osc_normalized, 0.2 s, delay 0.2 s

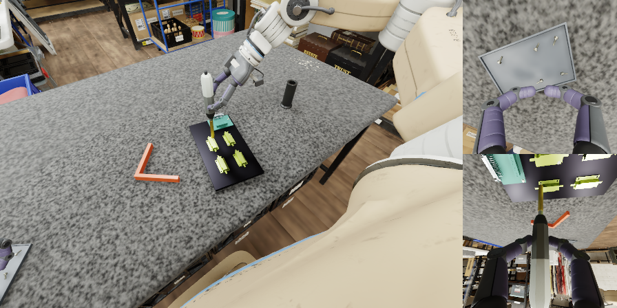R 481 -267 174, 24 64 -73, -93 38 2, 20, tips 0 -18 145, 0 19 146. L 430 321 25, 1 1 -100, 64 -77 0, 12, tips 0 15 130, 0 -14 131. Base. Head -37 52. Camera 91 -46 512, 49 -37 -79, -60 -80 0

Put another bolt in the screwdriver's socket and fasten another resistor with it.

[0.003, 0.003, -0.016, 0.000, 0.000, 0.000, 0.92, 0.000, 0.000, 0.000, 0.000, 0.000, 0.000, 0.000, 0.000, 0.000, 0.000, 0.000, 0.000, 0.80, 0.000, 0.000, 0.000, 0.000, 0.000, 0.000, 0.000, 0.000, 0.000, 0.000, 0.000]
